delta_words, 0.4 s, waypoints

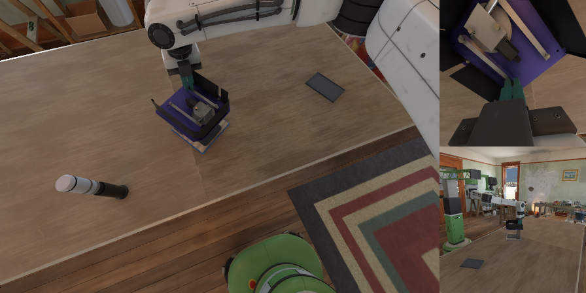R -103 412 380, 0 100 0, -96 0 -29, 6. Base. Head -20 68. Camera 570, 0 93 37, 100 0 0

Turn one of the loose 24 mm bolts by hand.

R right 0 cw 50 close 1 B500500500 E499500
